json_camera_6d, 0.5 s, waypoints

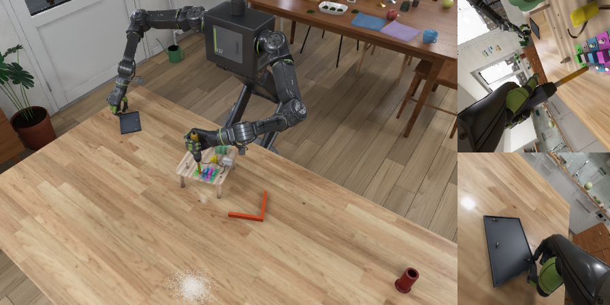R -528 -192 1767, 2 70 71, -52 62 -59, 1, tips 17 36 107, 18 59 108, 6 43 74, -10 40 66, -21 39 59. L -154 13 1237, -74 65 -18, 61 51 -61, 0, tips 65 -96 79, 21 -31 73, 5 -28 61, -11 -28 56, -27 -35 65. Base. Camera 1890, -2 -70 -71
{"right": {"position": [-0.528, -0.192, 1.767], "rotation": [0.854, 0.363, -0.374, -0.521, 0.615, -0.592], "gripper": 0.001, "thumb": [0.017, 0.036, 0.107], "index": [0.018, 0.059, 0.108], "middle": [0.006, 0.043, 0.074], "ring": [-0.010, 0.040, 0.066], "little": [-0.021, 0.039, 0.059]}, "left": {"position": [-0.154, 0.013, 1.237], "rotation": [0.302, 0.560, 0.772, 0.606, 0.512, -0.609], "gripper": 0.000, "thumb": [0.065, -0.096, 0.079], "index": [0.021, -0.031, 0.073], "middle": [0.005, -0.028, 0.061], "ring": [-0.011, -0.028, 0.056], "little": [-0.027, -0.035, 0.065]}, "base": [0.000, 0.000, 0.000]}

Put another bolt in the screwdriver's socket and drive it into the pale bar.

{"right": {"position": [-0.528, -0.191, 1.768], "rotation": [0.854, 0.362, -0.374, -0.521, 0.617, -0.591], "gripper": 0.000, "thumb": [0.017, 0.036, 0.107], "index": [0.018, 0.058, 0.108], "middle": [0.006, 0.044, 0.074], "ring": [-0.010, 0.040, 0.066], "little": [-0.021, 0.039, 0.059]}, "left": {"position": [-0.153, 0.010, 1.239], "rotation": [0.299, 0.579, 0.759, 0.601, 0.504, -0.621], "gripper": 0.000, "thumb": [0.064, -0.096, 0.080], "index": [0.021, -0.031, 0.070], "middle": [0.005, -0.030, 0.060], "ring": [-0.012, -0.028, 0.052], "little": [-0.027, -0.036, 0.063]}, "base": [0.000, 0.000, 0.000]}
